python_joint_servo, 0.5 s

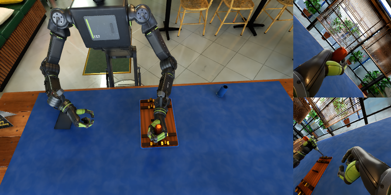R joints 29 31 -33 93 80 -40 33, 538 -50 126, -8 90 -43, 100 8 0, 2, tips 18 34 106, 18 59 108, 6 44 74, -10 40 66, -21 39 60. L joints 31 30 -25 80 -23 -3 147, 685 218 216, 63 -77 5, -77 -63 -11, 0, tips 35 -64 102, 20 -37 68, 5 -36 68, -9 -32 64, -22 -30 62. Torso joints 391. Base. Camera 860 225 824, -53 0 -85, 4 100 -2
right.servo_j([0.505, 0.548, -0.574, 1.621, 1.394, -0.692, 0.582])
right.gripper.move(0.002)
right.move_thumb(0.018, 0.034, 0.106)
right.move_index(0.018, 0.059, 0.108)
right.move_middle(0.006, 0.044, 0.074)
right.move_ring(-0.010, 0.040, 0.066)
right.move_little(-0.021, 0.039, 0.060)
left.servo_j([0.532, 0.523, -0.443, 1.390, -0.393, -0.050, 2.557])
left.gripper.move(0.000)
left.move_thumb(0.035, -0.064, 0.102)
left.move_index(0.020, -0.037, 0.068)
left.move_middle(0.005, -0.036, 0.068)
left.move_ring(-0.009, -0.032, 0.064)
left.move_little(-0.022, -0.030, 0.062)
torso.move(0.391)
base.move(0.000, 0.000, 0.000)

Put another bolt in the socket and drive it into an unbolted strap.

right.servo_j([0.504, 0.548, -0.573, 1.621, 1.395, -0.691, 0.581])
right.move_index(0.019, 0.060, 0.107)
right.move_ring(-0.010, 0.041, 0.065)
right.move_little(-0.021, 0.039, 0.059)
left.servo_j([0.515, 0.498, -0.415, 1.356, -0.411, -0.018, 2.532])
left.move_thumb(0.035, -0.066, 0.102)
left.move_index(0.021, -0.047, 0.057)
left.move_middle(0.005, -0.046, 0.058)
left.move_ring(-0.011, -0.044, 0.054)
left.move_little(-0.023, -0.040, 0.046)
